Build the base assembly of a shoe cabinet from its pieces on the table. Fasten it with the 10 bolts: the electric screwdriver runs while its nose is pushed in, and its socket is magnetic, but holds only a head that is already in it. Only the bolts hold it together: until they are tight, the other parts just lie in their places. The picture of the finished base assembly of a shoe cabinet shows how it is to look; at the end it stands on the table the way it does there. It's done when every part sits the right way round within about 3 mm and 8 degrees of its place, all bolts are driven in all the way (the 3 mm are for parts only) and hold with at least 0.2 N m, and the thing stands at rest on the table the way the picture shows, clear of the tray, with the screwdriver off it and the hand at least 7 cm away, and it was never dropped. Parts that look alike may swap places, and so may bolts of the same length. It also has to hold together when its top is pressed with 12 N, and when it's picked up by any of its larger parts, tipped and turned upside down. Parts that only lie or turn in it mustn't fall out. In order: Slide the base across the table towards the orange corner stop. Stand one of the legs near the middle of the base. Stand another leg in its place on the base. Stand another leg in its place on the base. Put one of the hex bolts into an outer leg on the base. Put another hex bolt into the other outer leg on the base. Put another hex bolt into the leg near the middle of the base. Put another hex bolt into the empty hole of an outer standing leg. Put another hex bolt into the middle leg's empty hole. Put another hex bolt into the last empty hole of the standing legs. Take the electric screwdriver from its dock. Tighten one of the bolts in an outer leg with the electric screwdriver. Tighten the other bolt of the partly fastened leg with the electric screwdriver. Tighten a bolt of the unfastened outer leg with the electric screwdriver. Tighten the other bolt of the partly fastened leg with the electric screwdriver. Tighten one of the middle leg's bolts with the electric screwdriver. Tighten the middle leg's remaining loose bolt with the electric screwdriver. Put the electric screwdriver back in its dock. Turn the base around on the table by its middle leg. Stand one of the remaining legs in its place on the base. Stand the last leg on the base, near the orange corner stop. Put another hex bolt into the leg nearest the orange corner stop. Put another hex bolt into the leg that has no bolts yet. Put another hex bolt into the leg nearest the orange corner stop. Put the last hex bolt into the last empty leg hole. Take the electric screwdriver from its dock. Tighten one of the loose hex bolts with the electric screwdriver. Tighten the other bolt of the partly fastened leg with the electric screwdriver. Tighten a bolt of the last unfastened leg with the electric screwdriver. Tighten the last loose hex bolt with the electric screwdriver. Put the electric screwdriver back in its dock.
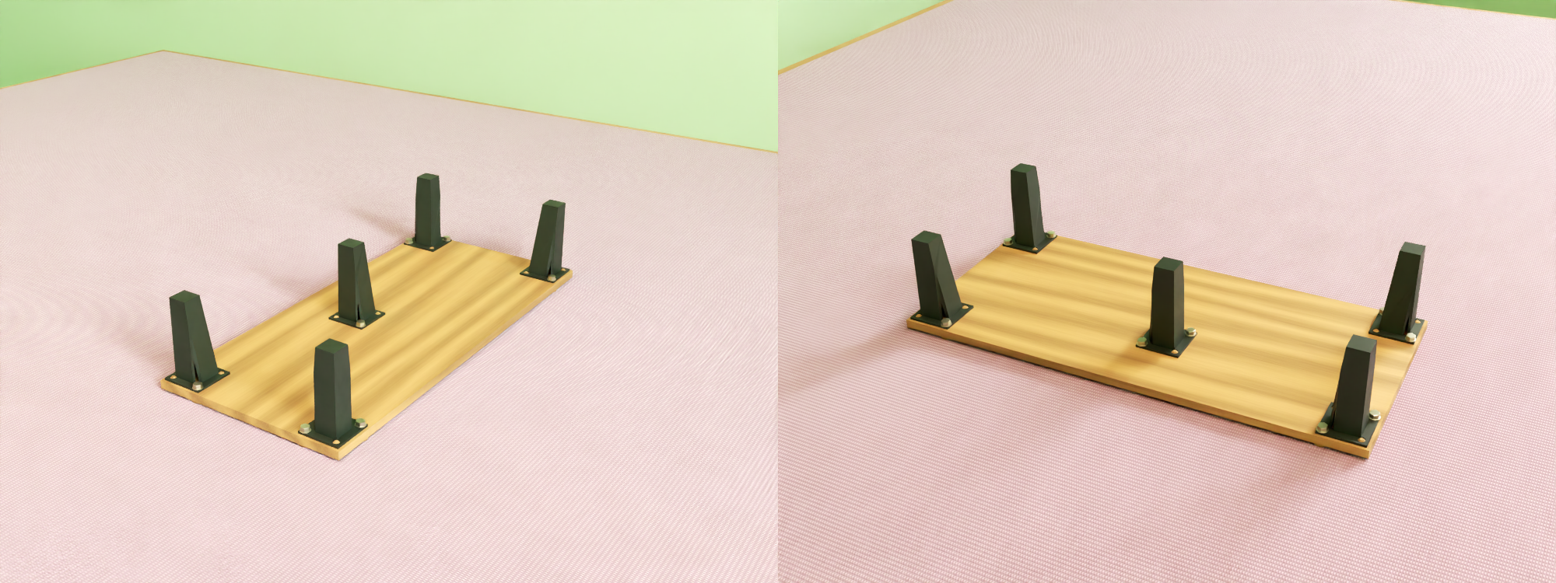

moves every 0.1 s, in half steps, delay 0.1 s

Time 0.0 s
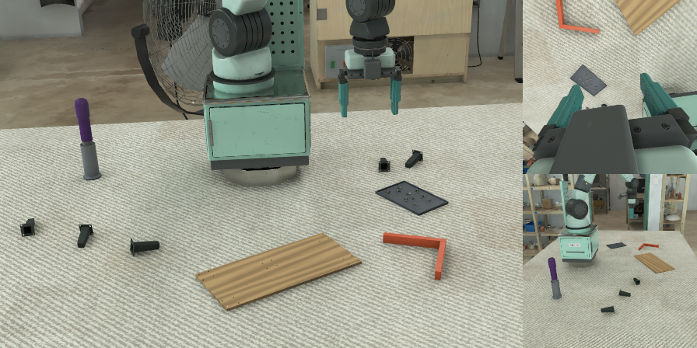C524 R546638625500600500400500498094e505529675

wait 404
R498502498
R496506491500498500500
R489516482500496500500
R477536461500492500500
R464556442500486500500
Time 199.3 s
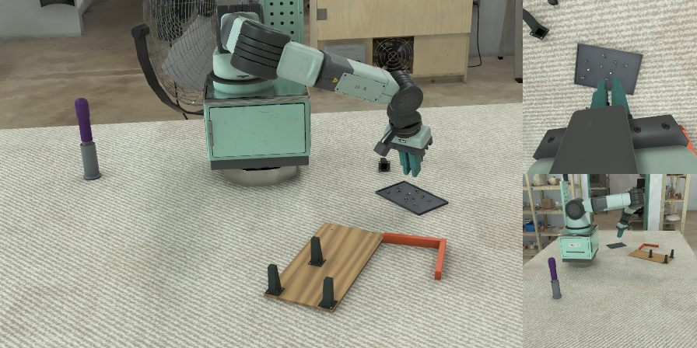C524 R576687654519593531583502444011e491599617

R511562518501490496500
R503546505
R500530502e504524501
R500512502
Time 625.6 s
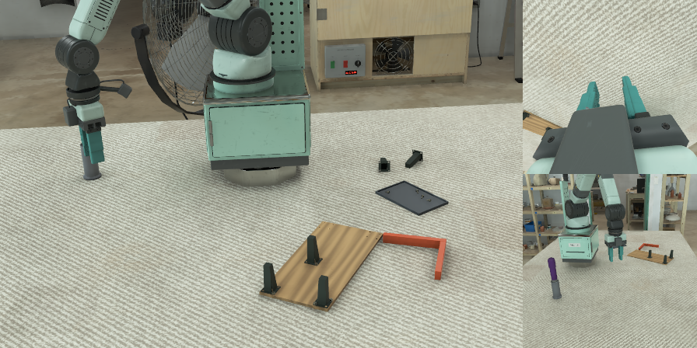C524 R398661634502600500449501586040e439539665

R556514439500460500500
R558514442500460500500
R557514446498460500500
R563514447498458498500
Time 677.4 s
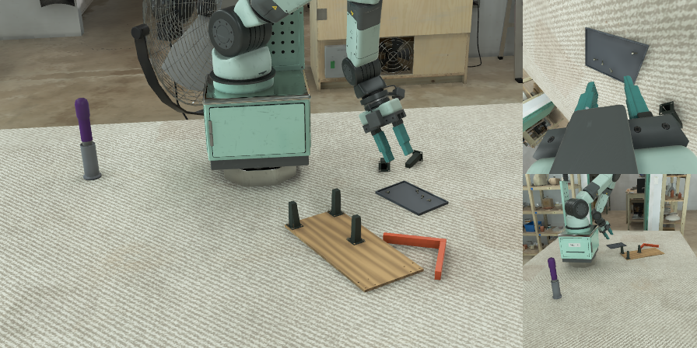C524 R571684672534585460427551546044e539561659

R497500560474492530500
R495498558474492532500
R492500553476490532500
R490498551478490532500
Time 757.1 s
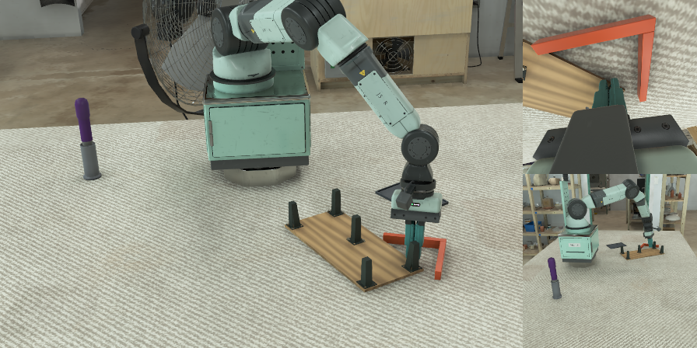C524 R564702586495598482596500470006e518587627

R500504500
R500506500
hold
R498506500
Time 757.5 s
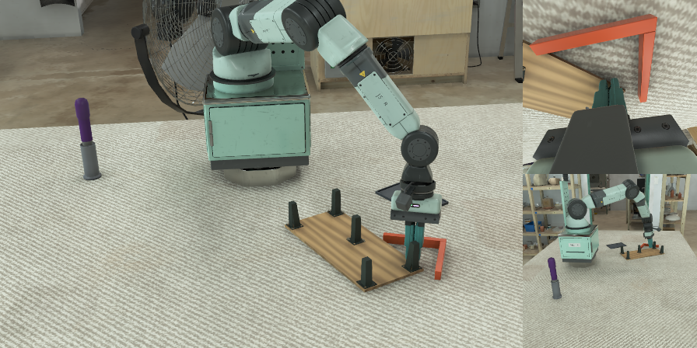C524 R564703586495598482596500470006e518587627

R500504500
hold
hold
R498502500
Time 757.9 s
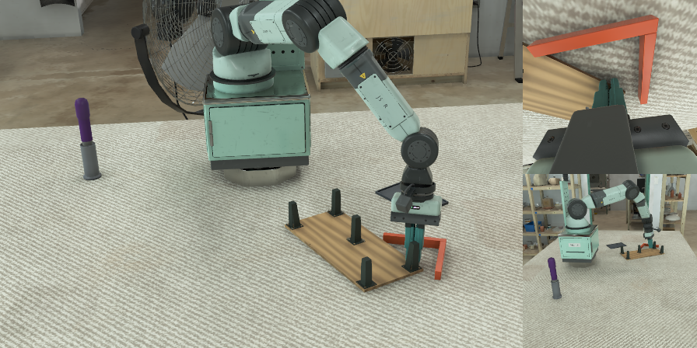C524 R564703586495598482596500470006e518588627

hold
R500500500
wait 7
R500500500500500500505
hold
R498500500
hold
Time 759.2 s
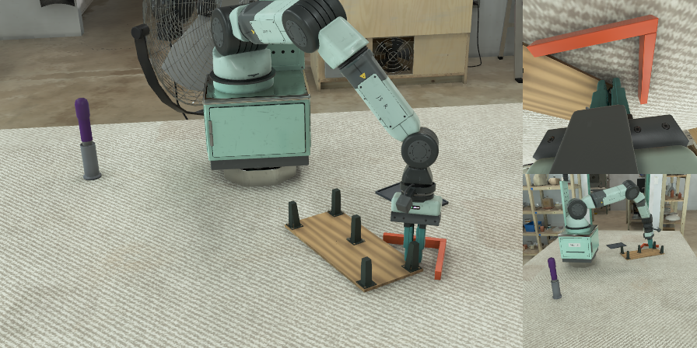C524 R564703586495598482596500470011e518588627

hold
hold
hold
hold
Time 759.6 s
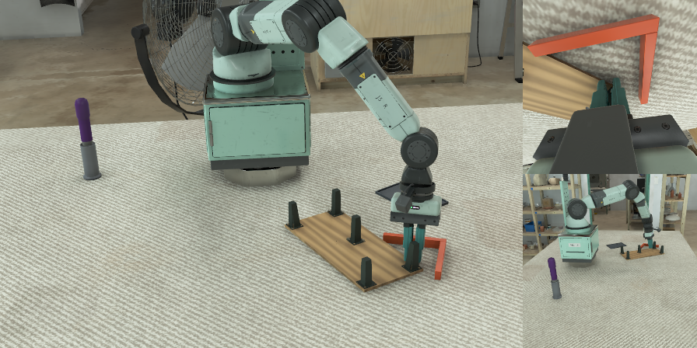C524 R564703586495598482596500470011e518588627

hold
hold
hold
hold
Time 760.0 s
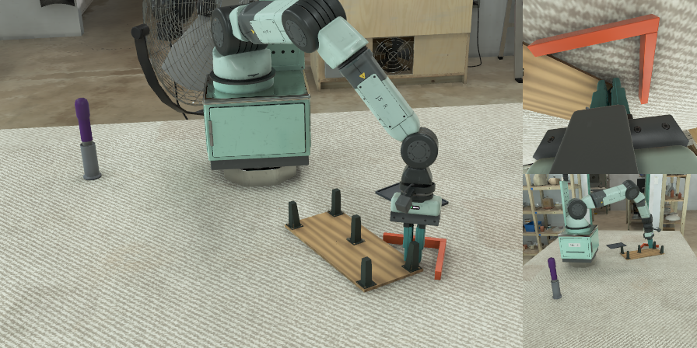C524 R564703586495598482596500470011e518588627

hold
hold
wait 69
R502498500
R501490504
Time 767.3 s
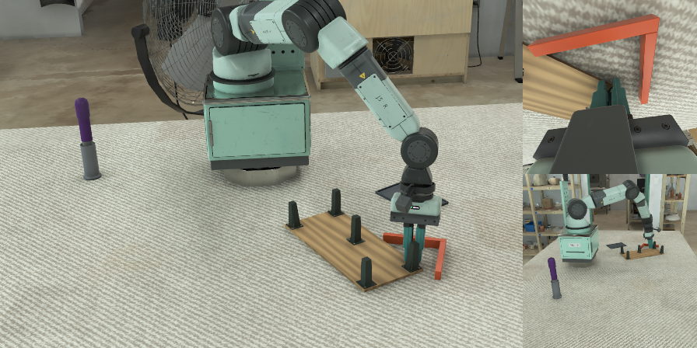C524 R564703586495598482596500470011e518588627

R504476511
R506458522500498500500
R509450536504494501500
R513462547508486501500
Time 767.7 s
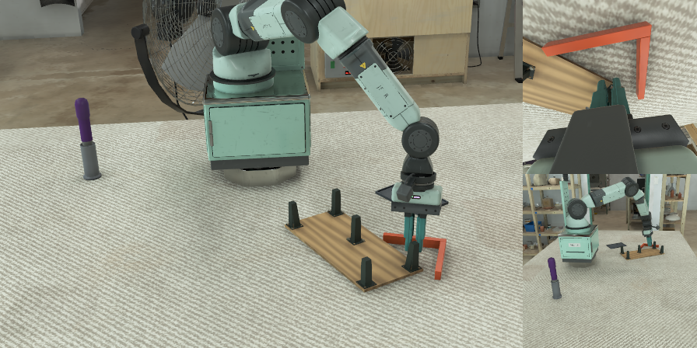C524 R565697589495598482596500471011e518583628

R518480558513478505500
R522494567517472505500
R525500574520468504500
R525502574520468504500
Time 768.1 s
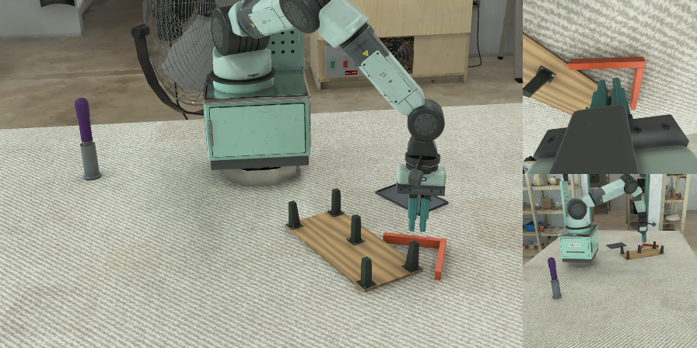C524 R568693601495599491599504487011e517579630

R525502574520468504500
R522502575519466506500
R518502575519466506500
R518500575520466504500
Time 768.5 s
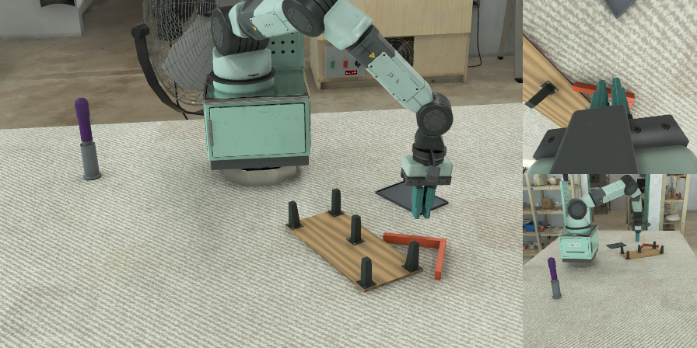C524 R573694617492600503599507512011e518580630

R517498572520468504500
R519498573519468506500
R521498573519468506500
R523500573520468504500
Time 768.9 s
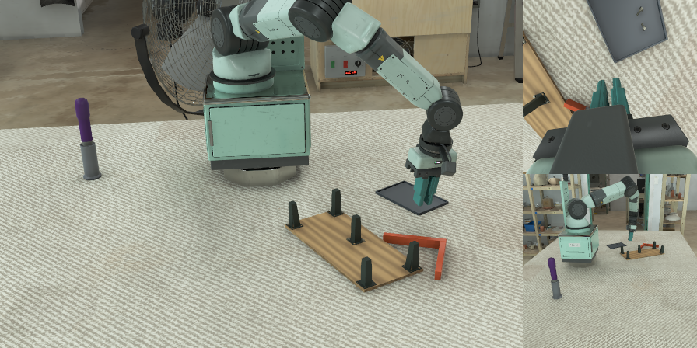C524 R577693632487598514593507536011e521583630

R523500573520468504500
R521500571520466504500
R520500567520468504500
R517506562517472505500
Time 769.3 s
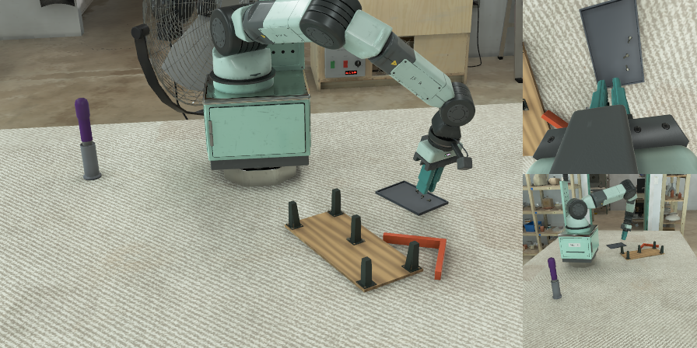C524 R581693646480595524582503557011e527588632

R513512547513478505500
R509522530508486501500
R504528511
R500526502
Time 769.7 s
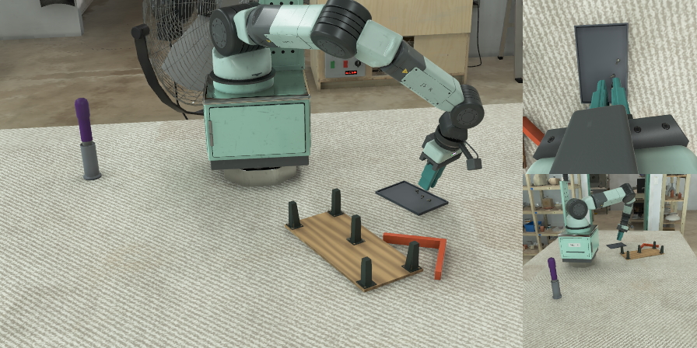C524 R584696655475593528573500568011e532594634

R500516500
R500506500500500500500
hold
hold
hold
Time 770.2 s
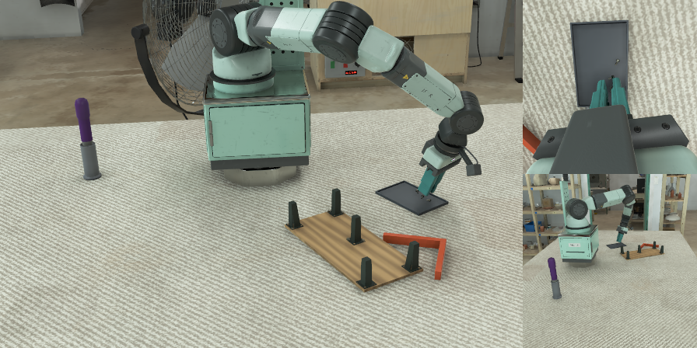C524 R584699655475593528573499568011e533597634

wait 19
R500500500502500502500
R500504498509500508500
R502506498517500515500
R502506498523502521500
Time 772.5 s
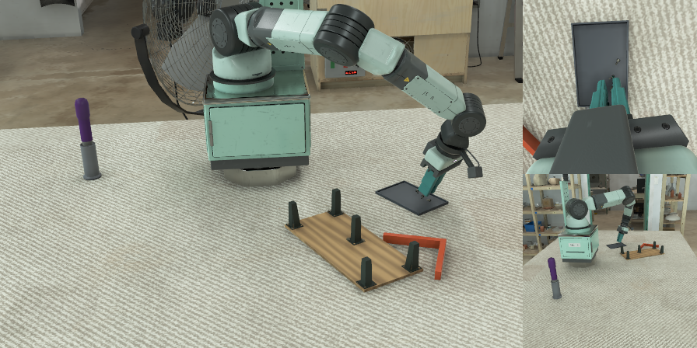C524 R584699655472591532574499568011e533598634

R502504500523502521500
R500504498523500521500
R500506498523500521500
R500506500521500520500
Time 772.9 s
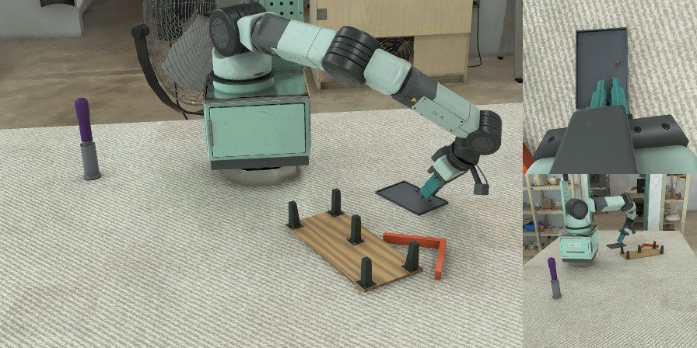C524 R584700654460579546574499567011e538610637

R500506500521500520500
R500504498521500518500
R500506498517500515500
R500506498510500510500
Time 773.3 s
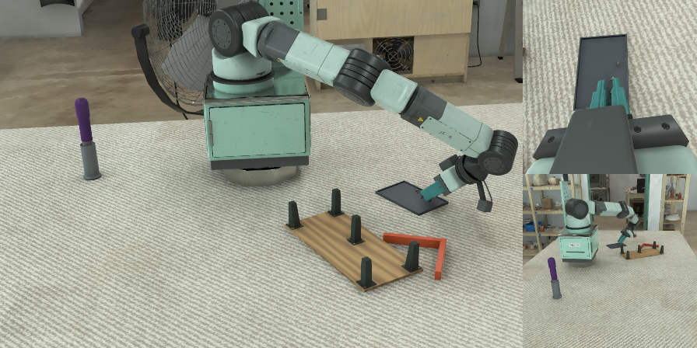C524 R585701654450566557574498567011e544624644

R500508500
R498508498
R498508498
hold
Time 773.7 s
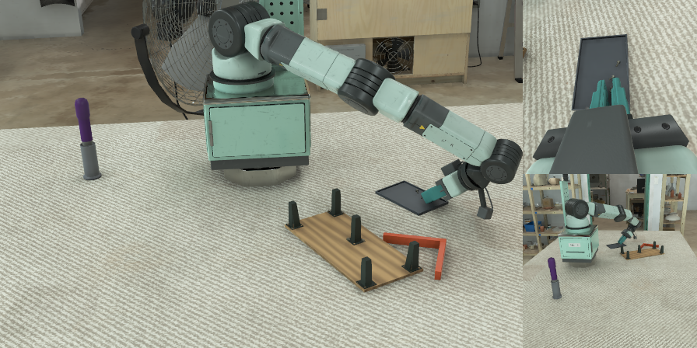C524 R585702654448562559574499567011e547632650

R500500502
hold
hold
hold
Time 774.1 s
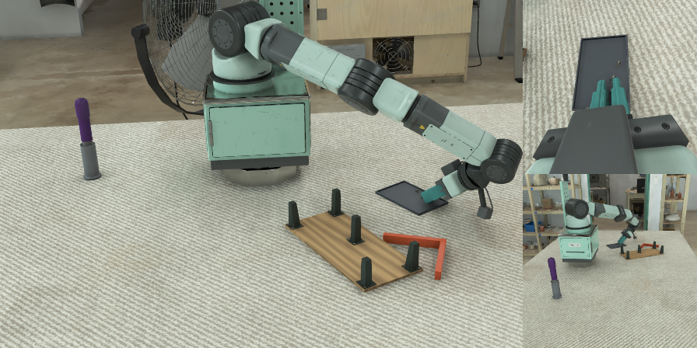C524 R584702654448563558574499567011e547631650

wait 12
R500500500500500500497
hold
hold
hold
R500500500500500500497
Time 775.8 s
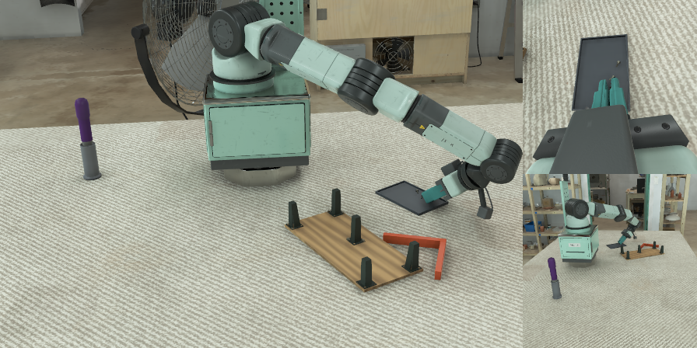C524 R584702654448563558574499567007e547631650

hold
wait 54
R500498500
R500488500
R500472500
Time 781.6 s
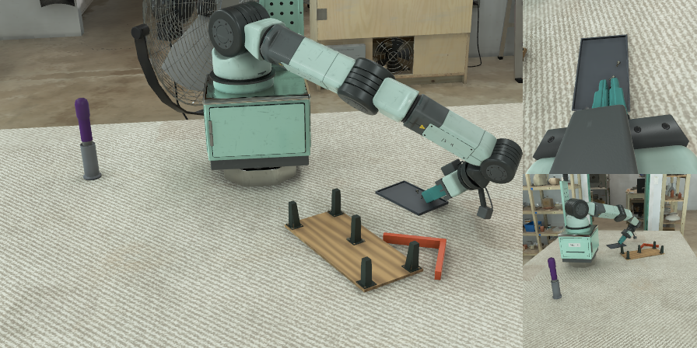C524 R584702654448563558574499567006e547631650

R499444496498504502500
R496424491493508503500
R492416476487516506500
R486424465480522508500
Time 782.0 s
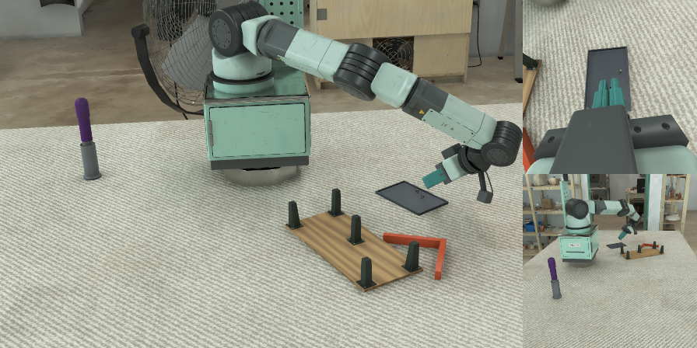C524 R584690653449564558577502564006e544621644

R481452458478528510500
R482476456476530510500
R482494454475530512500
R482500454475530512500
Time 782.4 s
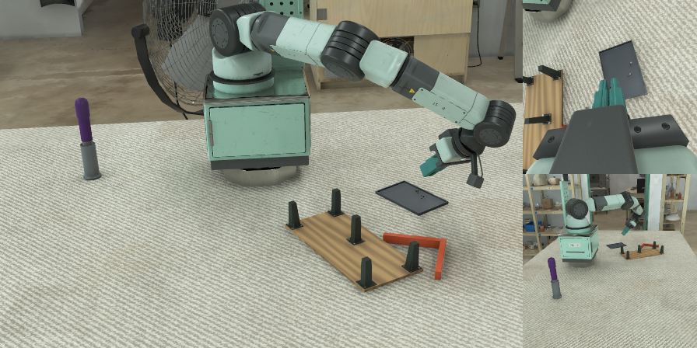C524 R580681644456570556587517547006e537607636

R482504456477532512500
R482502454478532510500
R484502456478532510500
R482500454475532512500
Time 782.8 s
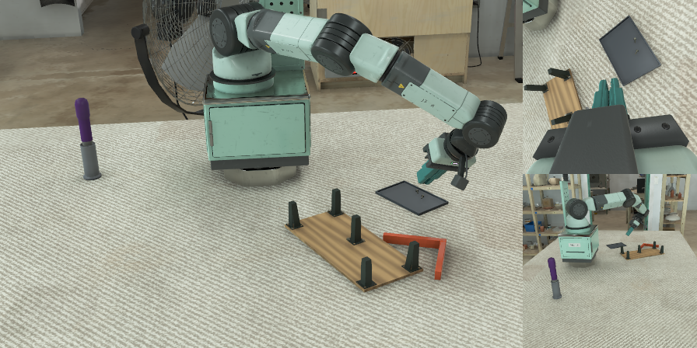C524 R577682635462575554593530523006e532603633

R482502456477532512500
R482500456478532510500
R482502456478532510500
R484500456478532510500
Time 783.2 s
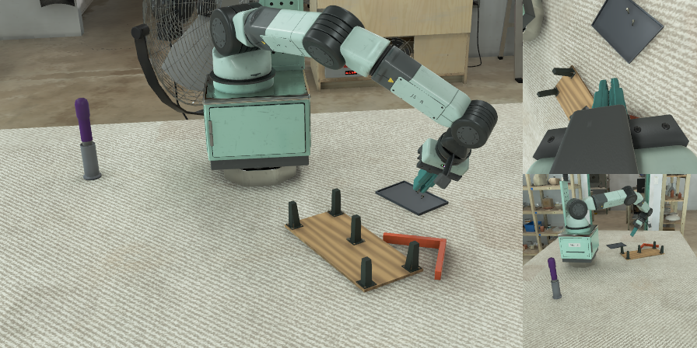C524 R573682626468581549592539495006e528598631

R482500456480532510500
R480500456480534510500
R482502456478534510500
R482502454478534510500
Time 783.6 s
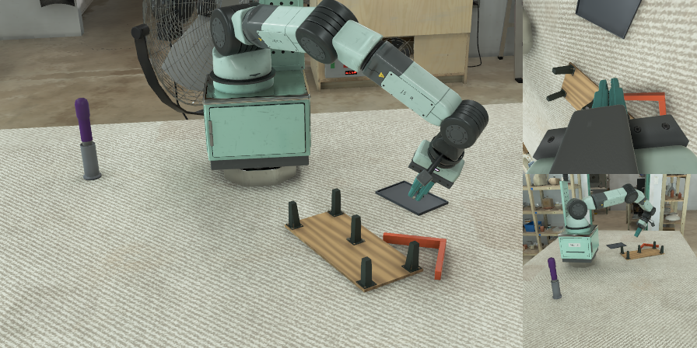C524 R569682617473586544584543468006e525594629

R483502452480534510500
R483500450480534508500
R484500454480534508500
R482500454480534508500
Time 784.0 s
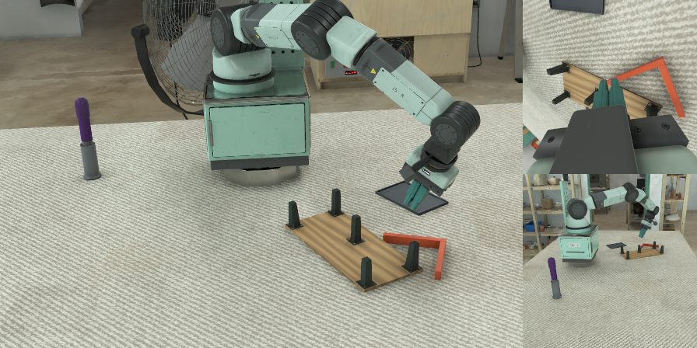C524 R566682607476590537570542443006e522592628

R480500454482536509500
R480500454482536509500
R481500452480534508500
R481500450480534508500
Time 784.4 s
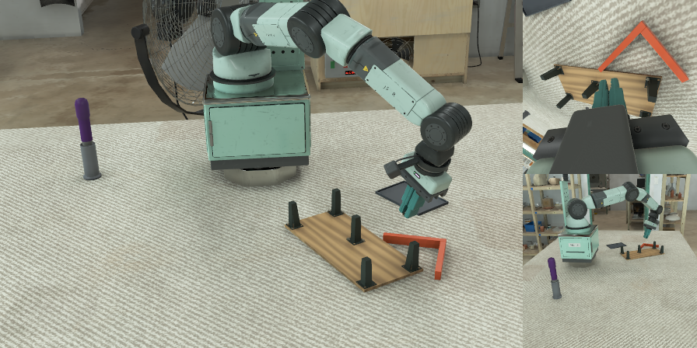C524 R562683597479593531550538422006e521591628

R481500450480534506500
R481502450482536507500
R483500448482536507500
R481502450482534507500
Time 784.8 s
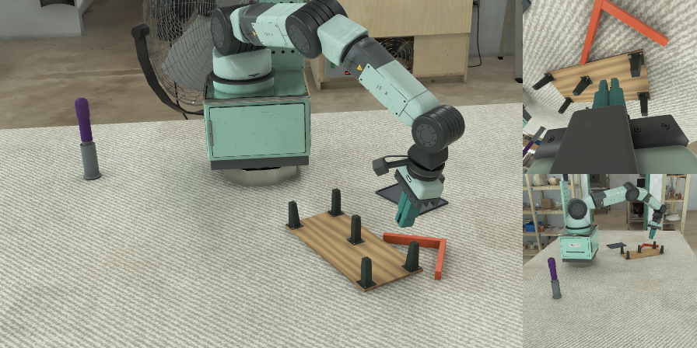C524 R558683587481595524526528408006e520591627

R481502450480534506500
R479502449480536506500
R481502450480536506500
R479504449481536505500
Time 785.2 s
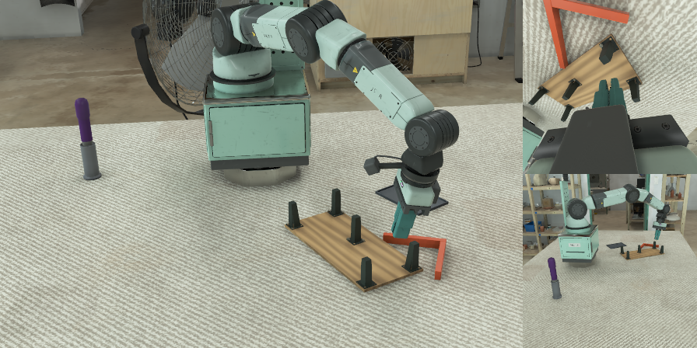C524 R554683576481597516501517401006e519594626

R475510449481536505500
R472520452483532505500
R473542462485526503500
R476562477489518502500
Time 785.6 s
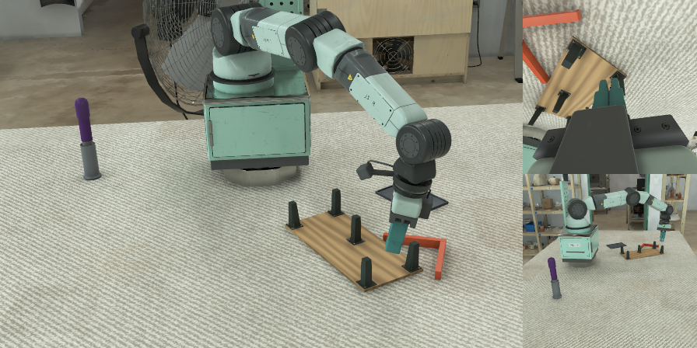C524 R549686566481598508477504403006e519598625

R479570492
R482566499
R487544502500500500500
R494522501
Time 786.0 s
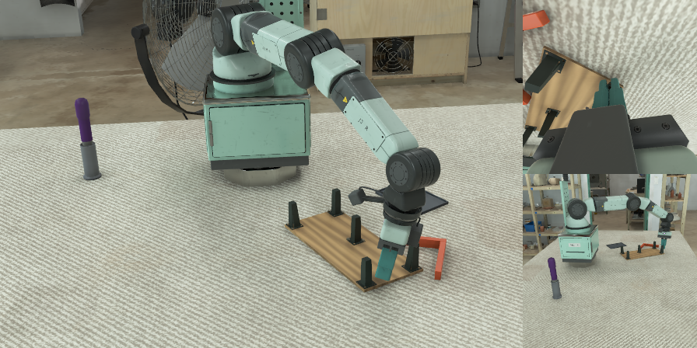C524 R545699564480598506471500404006e518607624

hold
hold
hold
hold
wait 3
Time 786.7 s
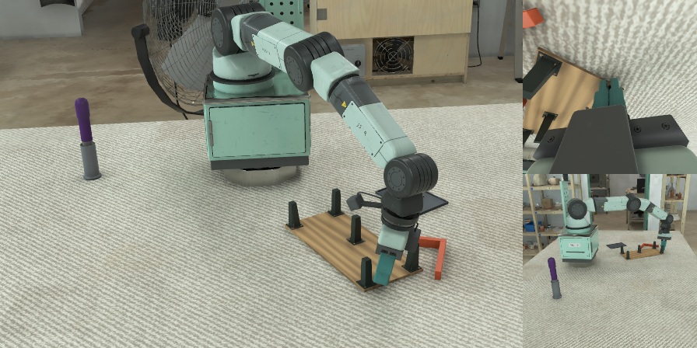C524 R544701565480598506471500404006e518608624

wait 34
R500502500
R498504502
R497504504
R495502503
R495502503
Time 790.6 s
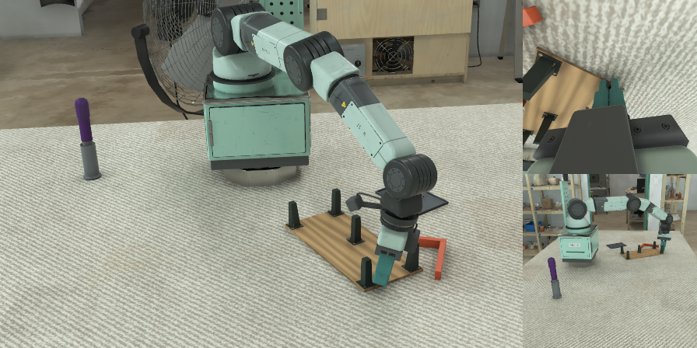C524 R544702565480598506471500404006e518608624

R496506501
R500506502
R500506502
R500506502
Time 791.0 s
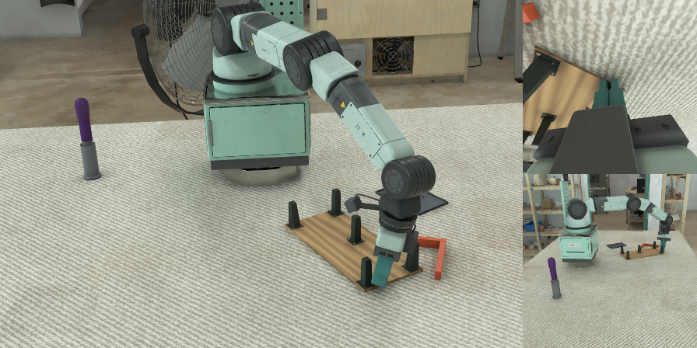C524 R543702565480598506471500404006e517607624

R500506500
R500506500
R500500500
hold
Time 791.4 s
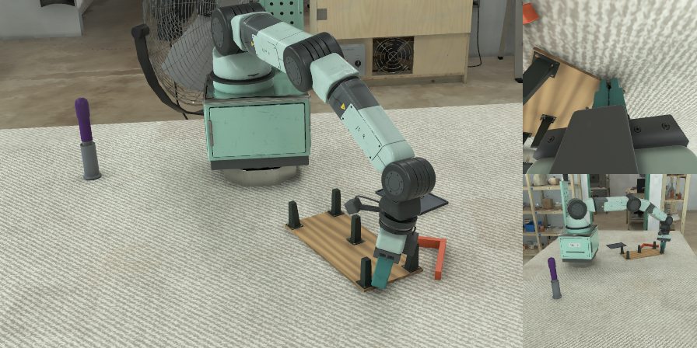C524 R543703565480598506471500404006e517608624

hold
hold
hold
hold
hold
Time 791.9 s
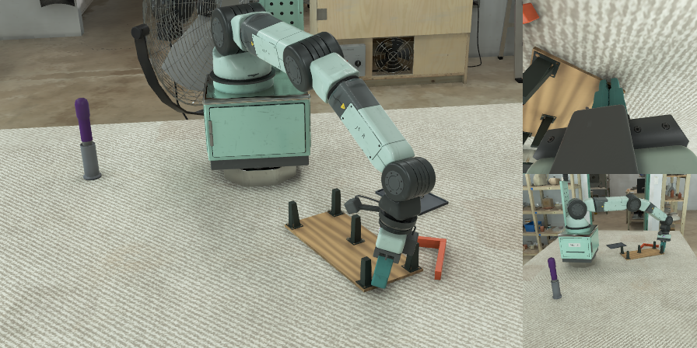C524 R543703565480598506471500404006e517608624

hold
R500498500500500500505
hold
R500500500
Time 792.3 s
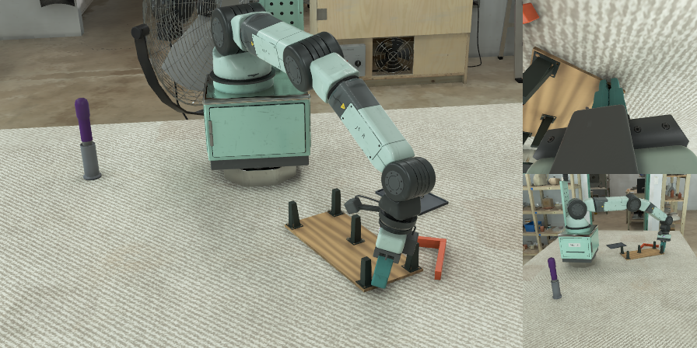C524 R543703565480598506471500404006e517608624

hold
hold
hold
hold
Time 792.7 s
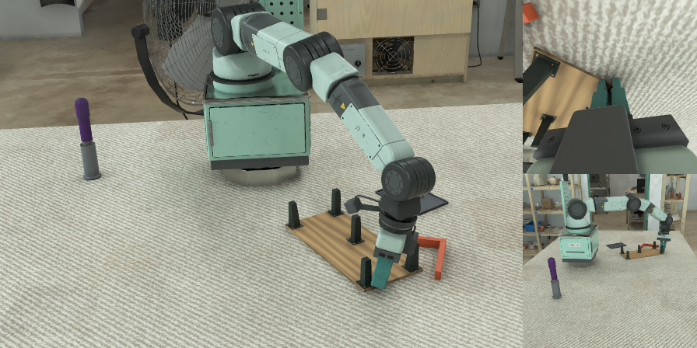C524 R543703565480598506471500404011e517608624

hold
hold
hold
hold
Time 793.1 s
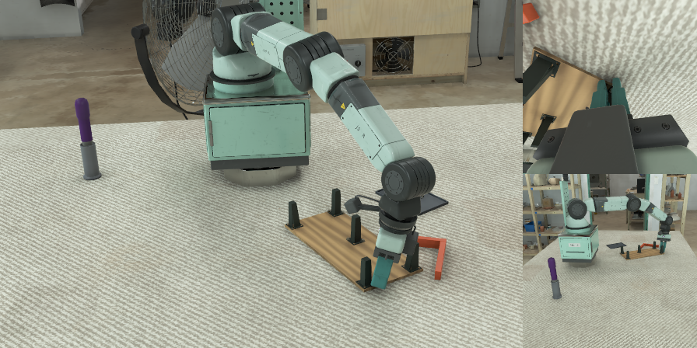C524 R543703565480598506471500404011e517608624

hold
hold
hold
hold
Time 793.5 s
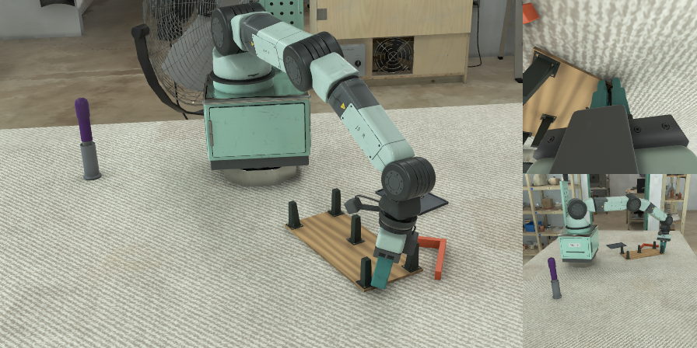C524 R543703565480598506471500404011e517608624

hold
hold
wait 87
R500498500
R504490499
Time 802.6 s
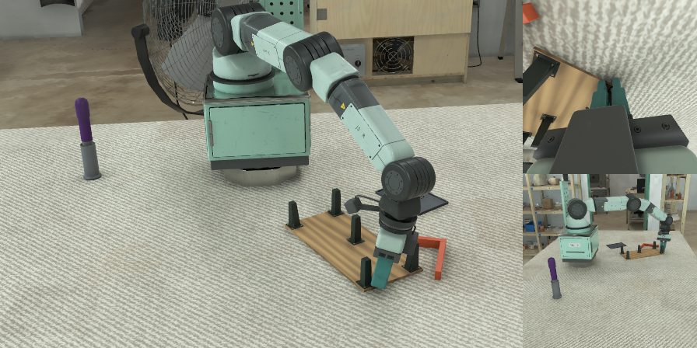C524 R543703565480598506471500404011e517608624

R509480498
R518460499
R528442505500500498500
R533436529499498494500
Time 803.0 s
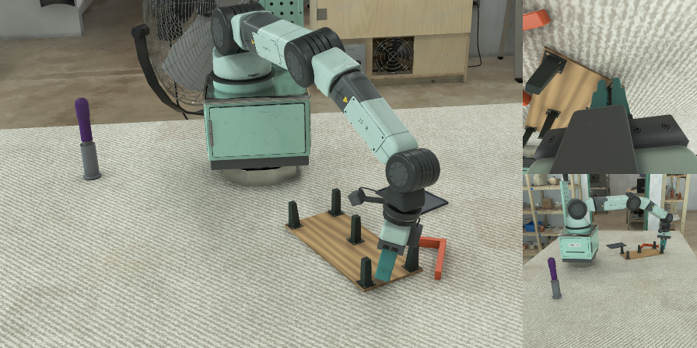C524 R546697565481598506471500404011e518606624

R532440557500494490506
R532448579500492488500
R534452592499492486500
R536456598499490486500
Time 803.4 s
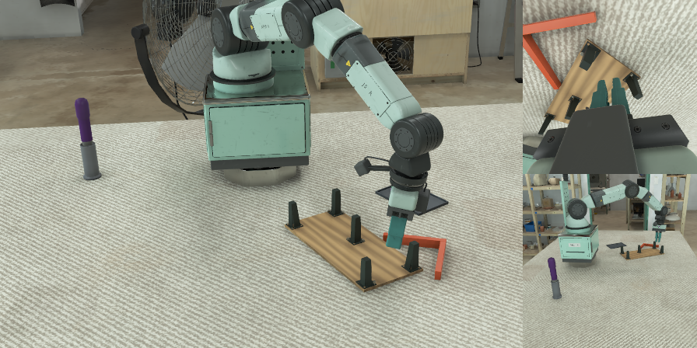C524 R553686577487599505475502403017e518587627

R536460598499490486500
R536468598499490484500
R537472605499490482500
R537478605501490484500
